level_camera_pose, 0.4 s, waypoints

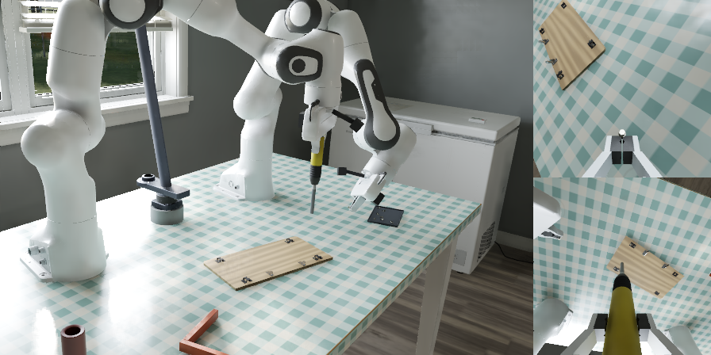R 149 335 1291, 0 100 0, -35 0 -94, 29. L 290 558 1447, -54 78 -30, -2 35 94, 2. Camera 635, 2 31 95, 100 -5 0
R537584573500600500465500406029 L572639612446578470498535594002

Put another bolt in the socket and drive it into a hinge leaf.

R536582574501600500456500410000 L562637599432562462475529592000
